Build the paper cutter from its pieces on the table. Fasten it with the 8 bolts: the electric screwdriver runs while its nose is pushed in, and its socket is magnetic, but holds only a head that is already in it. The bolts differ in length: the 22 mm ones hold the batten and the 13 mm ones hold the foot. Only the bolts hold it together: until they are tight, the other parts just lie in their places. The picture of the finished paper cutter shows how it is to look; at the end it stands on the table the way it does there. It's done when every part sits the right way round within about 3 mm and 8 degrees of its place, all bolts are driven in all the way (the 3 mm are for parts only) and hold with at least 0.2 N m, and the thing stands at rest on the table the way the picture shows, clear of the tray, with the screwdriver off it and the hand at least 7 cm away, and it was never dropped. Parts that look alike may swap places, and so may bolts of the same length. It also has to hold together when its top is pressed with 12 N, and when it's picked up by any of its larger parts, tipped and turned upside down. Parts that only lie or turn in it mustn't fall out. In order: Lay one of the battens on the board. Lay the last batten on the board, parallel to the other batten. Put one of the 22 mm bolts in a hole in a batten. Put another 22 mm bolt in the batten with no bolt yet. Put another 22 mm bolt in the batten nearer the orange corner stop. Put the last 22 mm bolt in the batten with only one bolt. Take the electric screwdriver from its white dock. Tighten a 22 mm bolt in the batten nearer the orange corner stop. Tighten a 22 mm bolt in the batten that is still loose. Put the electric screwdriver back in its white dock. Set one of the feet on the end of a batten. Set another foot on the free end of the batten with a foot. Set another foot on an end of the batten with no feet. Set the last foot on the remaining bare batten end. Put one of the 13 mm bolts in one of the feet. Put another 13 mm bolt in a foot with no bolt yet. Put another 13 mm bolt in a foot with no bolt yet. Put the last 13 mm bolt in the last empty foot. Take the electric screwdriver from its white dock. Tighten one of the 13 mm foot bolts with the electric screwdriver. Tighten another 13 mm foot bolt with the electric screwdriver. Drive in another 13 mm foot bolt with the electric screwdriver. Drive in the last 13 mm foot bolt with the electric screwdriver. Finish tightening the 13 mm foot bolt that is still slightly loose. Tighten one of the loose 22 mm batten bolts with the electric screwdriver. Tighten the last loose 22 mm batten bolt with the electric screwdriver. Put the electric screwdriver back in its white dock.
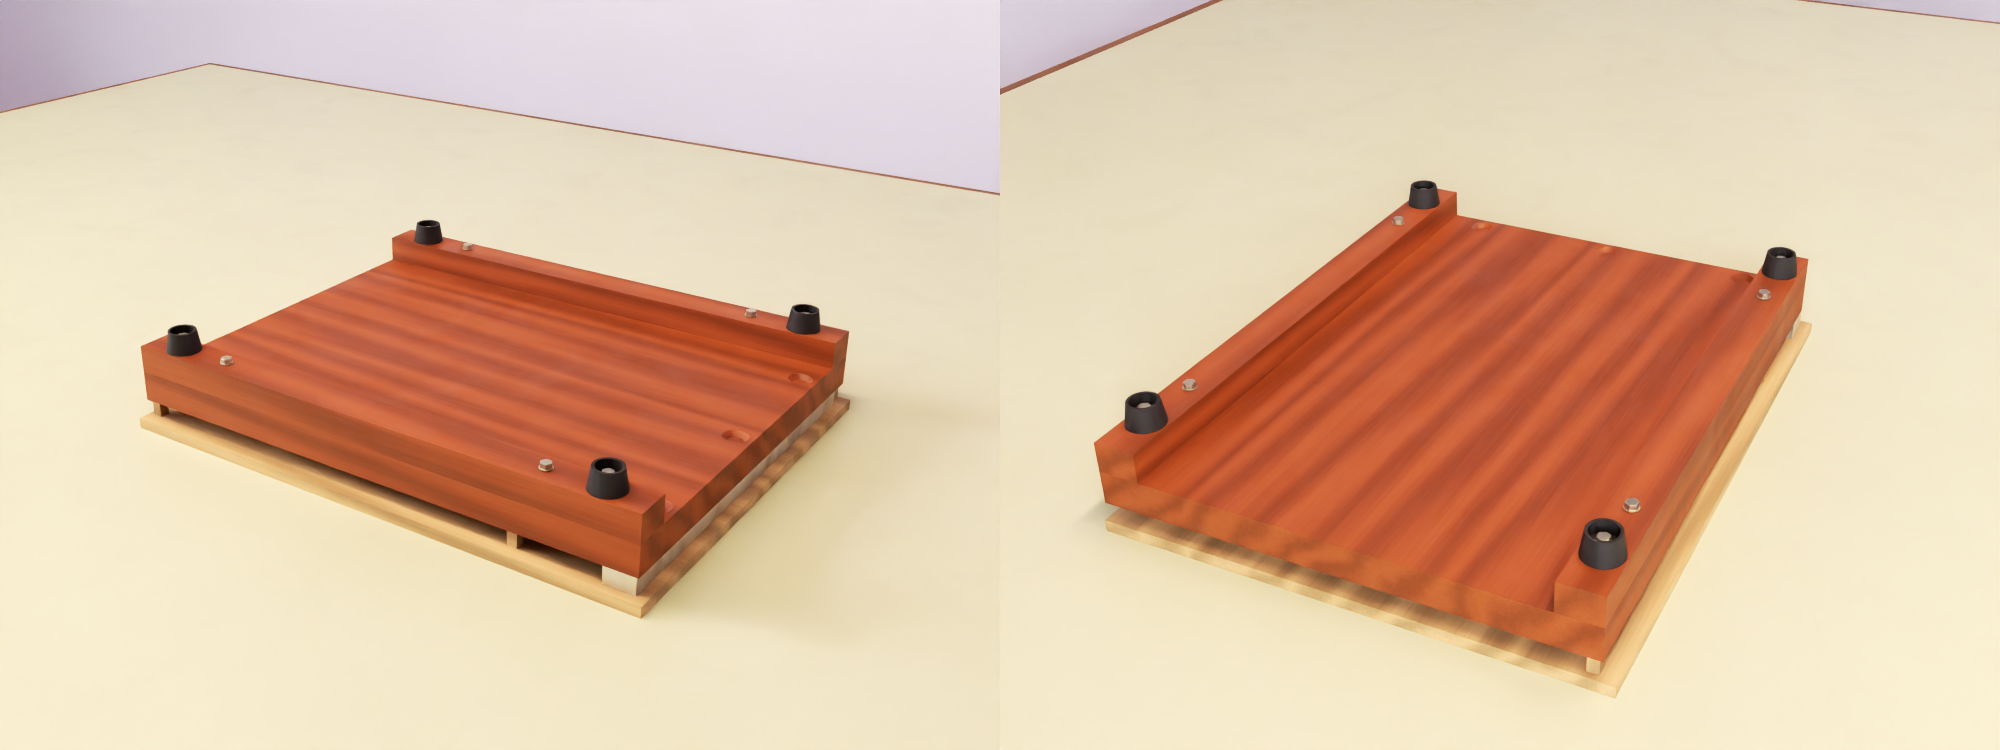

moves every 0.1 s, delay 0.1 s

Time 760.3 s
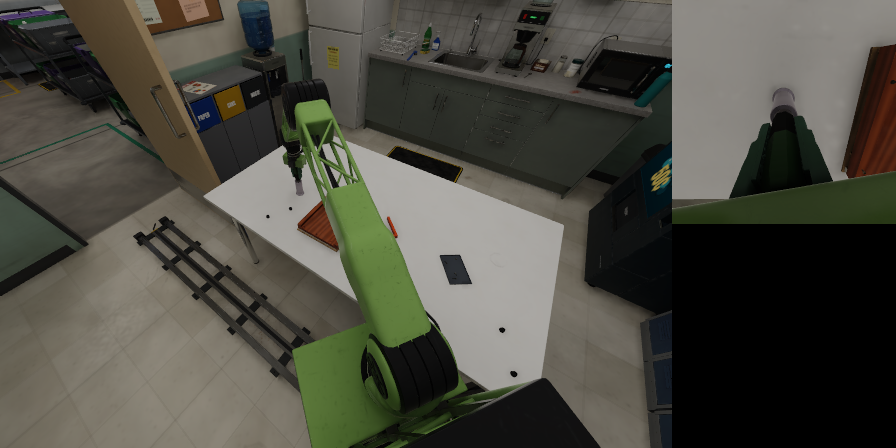C550 R450713513501600500593499464036e480577429 E481550

hold
hold
R501499500
R501494500
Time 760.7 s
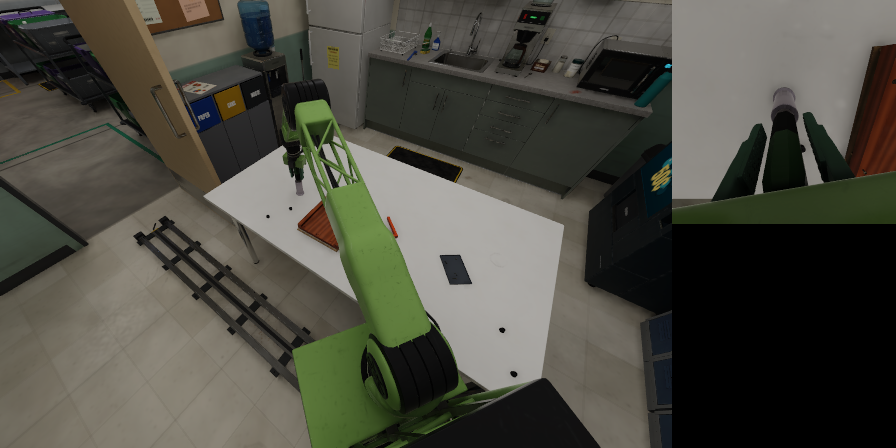C550 R450713513501600500593499464048e480577429 E481550

R501487500
R500477500
R500469500
R500464500
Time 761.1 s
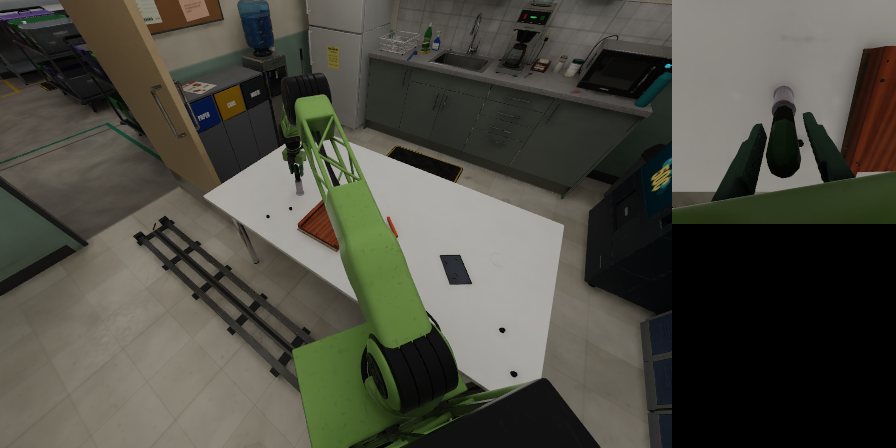C550 R450702513501600500593499464048e481570427 E481550

R500463501
R499464501
R499469501
R500478500
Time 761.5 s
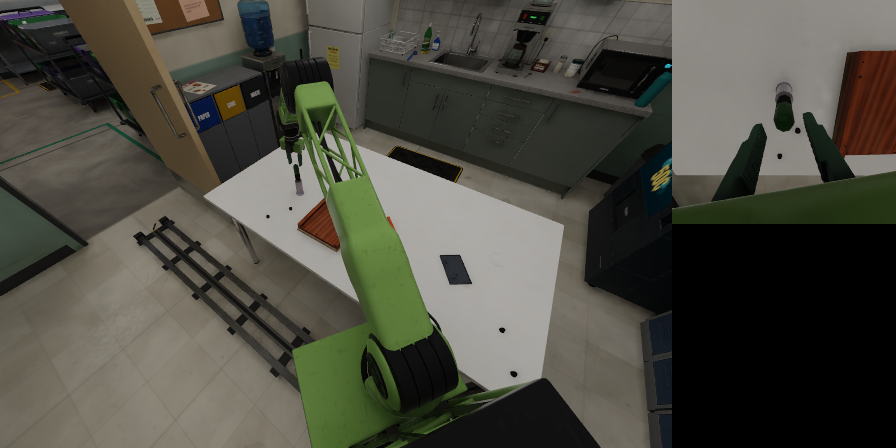C550 R449688514501600500593499464048e482561423 E481550

R500488499
R500494499
hold
hold
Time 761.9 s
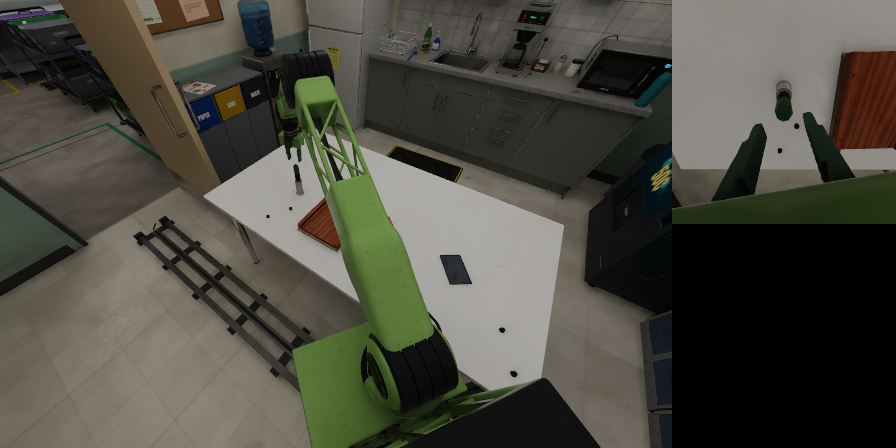C550 R450685513501600500593499464048e482558422 E481550

hold
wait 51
R497502497500501500500
R492505491500502501500
R484511481500503500500
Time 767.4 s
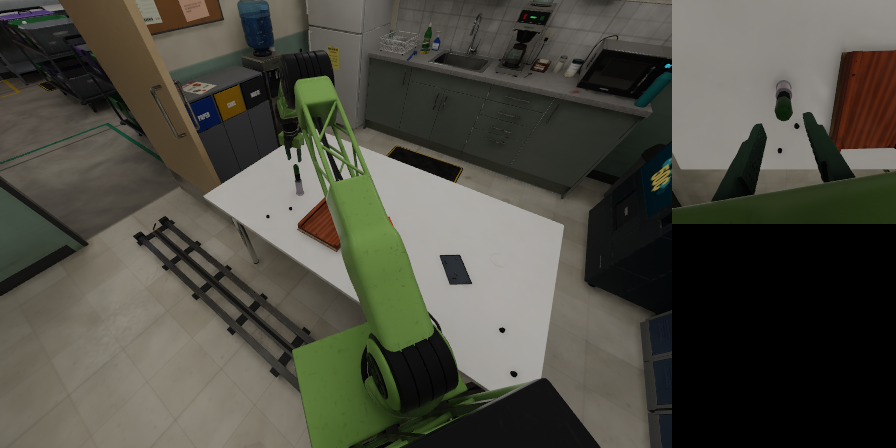C550 R449686512500600500593500463048e481558421 E481550

R478518471500505500500
R473524466500506500500
R471526464500506500500
R471529464500506500500
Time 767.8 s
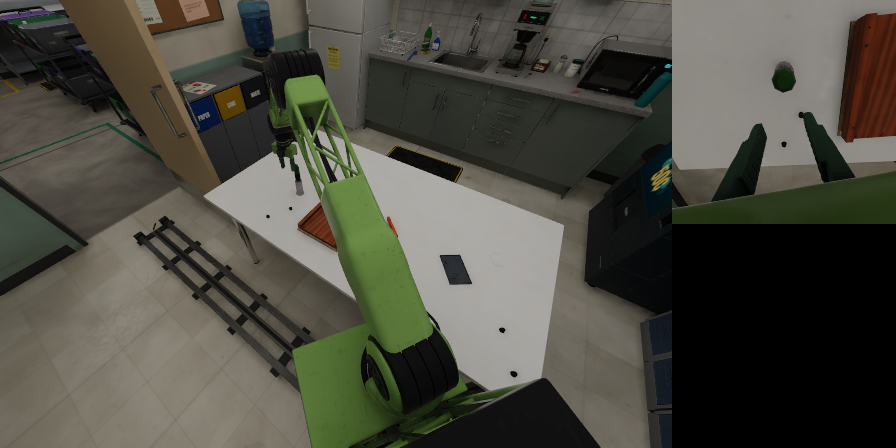C550 R436696497500600500589500455048e472557417 E481550

R472532465499506500484
R474534467499505500500
R474536469500505500500
R474536469500505500500
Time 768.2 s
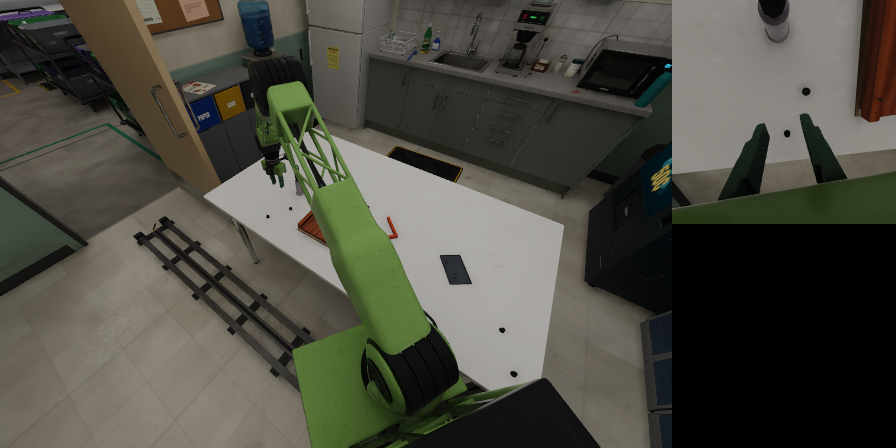C550 R426709484501600499586499448032e461562414 E481550

R475537469500505500500
R477537471500504501500
R480535474500503501500
R485531481500503500500
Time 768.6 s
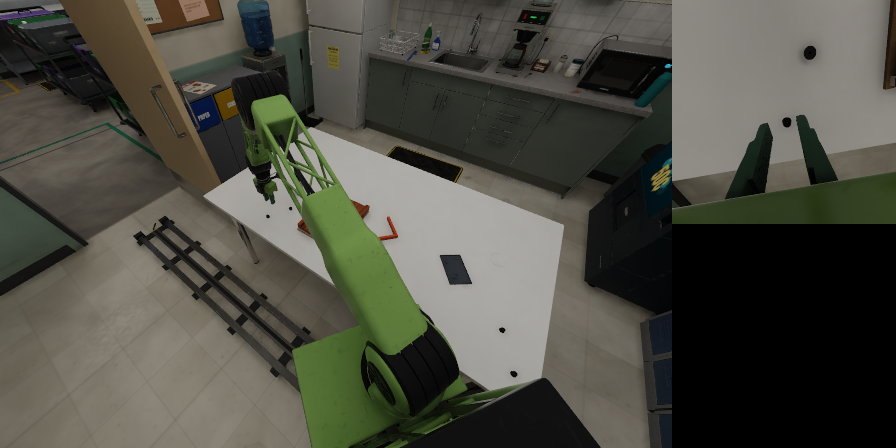C550 R414727470500600500582500442032e450571412 E481550

R491525489
R496519494
R498513499
R499508500
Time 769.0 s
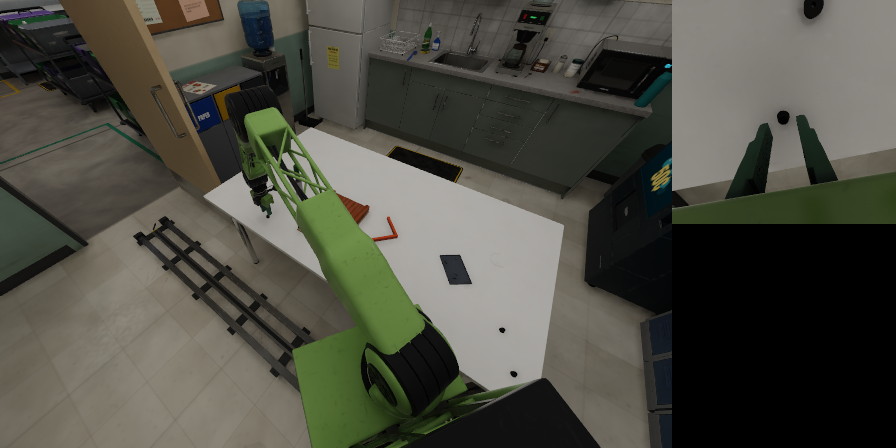C550 R411736466500600500581500441032e446577412 E481550

R500505500
hold
R500501500
hold
